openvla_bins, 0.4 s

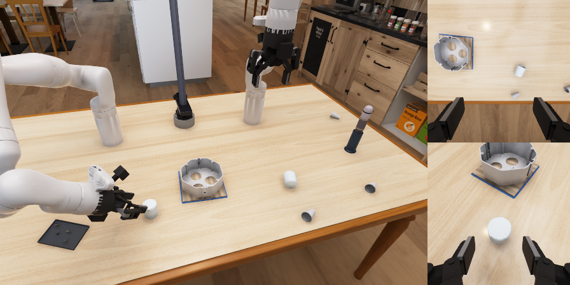R -229 172 727, 47 25 84, 73 43 -54, 62. L 164 -176 726, -2 79 61, 96 -15 24, 85. Camera 1438, 2 -79 -61

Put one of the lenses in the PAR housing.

129 129 131 128 128 128 186 128 128 128 128 128 128 255
